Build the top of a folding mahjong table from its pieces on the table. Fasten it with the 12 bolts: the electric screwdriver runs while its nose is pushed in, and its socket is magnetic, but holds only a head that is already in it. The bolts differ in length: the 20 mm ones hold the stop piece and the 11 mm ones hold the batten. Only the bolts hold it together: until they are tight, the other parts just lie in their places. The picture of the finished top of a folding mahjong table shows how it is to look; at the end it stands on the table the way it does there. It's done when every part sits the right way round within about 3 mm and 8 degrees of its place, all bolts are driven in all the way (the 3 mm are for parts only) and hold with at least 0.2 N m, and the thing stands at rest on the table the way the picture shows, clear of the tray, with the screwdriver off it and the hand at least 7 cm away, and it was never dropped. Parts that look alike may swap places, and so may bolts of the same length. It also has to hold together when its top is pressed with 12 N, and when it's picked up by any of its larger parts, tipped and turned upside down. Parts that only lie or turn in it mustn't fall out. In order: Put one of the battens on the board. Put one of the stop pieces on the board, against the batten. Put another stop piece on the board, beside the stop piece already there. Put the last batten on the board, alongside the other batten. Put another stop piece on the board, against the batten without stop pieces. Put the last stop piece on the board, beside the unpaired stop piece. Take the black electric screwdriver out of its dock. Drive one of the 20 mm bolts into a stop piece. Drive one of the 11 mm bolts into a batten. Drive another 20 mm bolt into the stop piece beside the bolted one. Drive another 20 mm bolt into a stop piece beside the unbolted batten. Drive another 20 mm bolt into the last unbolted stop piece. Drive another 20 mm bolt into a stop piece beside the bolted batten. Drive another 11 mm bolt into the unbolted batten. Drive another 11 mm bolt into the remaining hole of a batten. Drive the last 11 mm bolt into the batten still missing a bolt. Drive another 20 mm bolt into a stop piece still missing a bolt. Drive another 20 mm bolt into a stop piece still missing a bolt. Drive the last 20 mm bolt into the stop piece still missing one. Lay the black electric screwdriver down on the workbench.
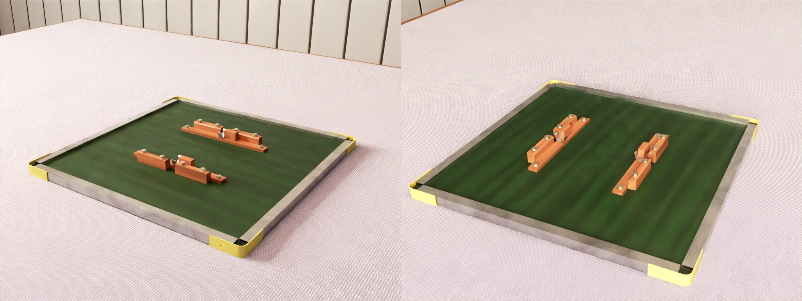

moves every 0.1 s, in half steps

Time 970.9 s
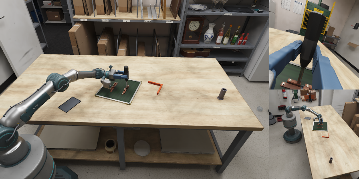C539 R486693525597496477477500403033e376662464

hold
hold
hold
R497510496
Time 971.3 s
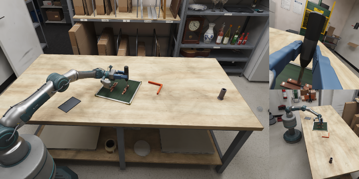C539 R486693525597496477477500403033e376662464

hold
hold
R497510496
hold
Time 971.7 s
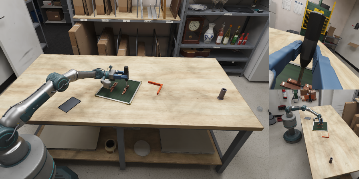C539 R486693525597496478478501402033e376662463

R497512496
hold
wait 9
R499506497
R500498496501500503500
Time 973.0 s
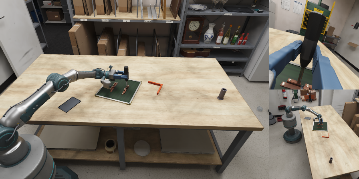C539 R486693525597496478477500403033e376662463

R506494488509500509500
R517500475519500516500
R523506464528500521500
R525512461531500523500
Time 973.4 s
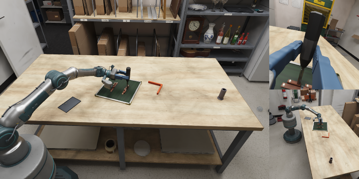C539 R490694521597510479478510403033e378654460

R525516464531500523500
R525518464529502522500
R521518468526502520500
R517514471521502515500
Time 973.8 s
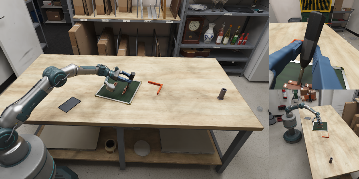C539 R495698514594531484475529408033e380643453

R515506476514502512500
R512494477512500508500
R512484477510500507500
R511474474511500505500
